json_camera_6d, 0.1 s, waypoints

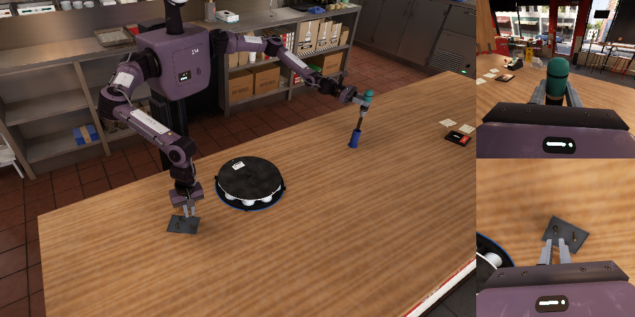R -180 200 1093, 0 77 64, -91 27 -32, 12. L 597 -261 1369, 81 45 -39, -59 52 -62, 36. Base. Camera 928, 0 -77 -64
{"right": {"position": [-0.180, 0.200, 1.093], "rotation": [0.417, 0.583, -0.698, -0.909, 0.266, -0.321], "gripper": 0.012}, "left": {"position": [0.597, -0.261, 1.369], "rotation": [0.078, -0.730, -0.679, -0.586, 0.517, -0.624], "gripper": 0.036}, "base": [0.000, 0.000, 0.000]}

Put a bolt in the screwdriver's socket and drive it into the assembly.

{"right": {"position": [-0.179, 0.199, 1.093], "rotation": [0.426, 0.575, -0.698, -0.905, 0.267, -0.332], "gripper": 0.012}, "left": {"position": [0.587, -0.286, 1.335], "rotation": [0.076, -0.736, -0.673, -0.596, 0.508, -0.622], "gripper": 0.001}, "base": [0.000, 0.000, 0.001]}
